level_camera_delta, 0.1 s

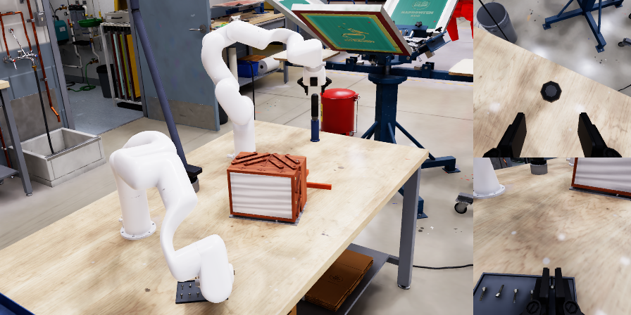R -120 857 1185, -9 48 87, 99 0 10, 6. L 322 637 2252, 9 87 49, 98 0 -18, 62. Camera 907, -3 39 92, 100 7 0

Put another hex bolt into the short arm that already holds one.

R519469535492500499499 L500500500
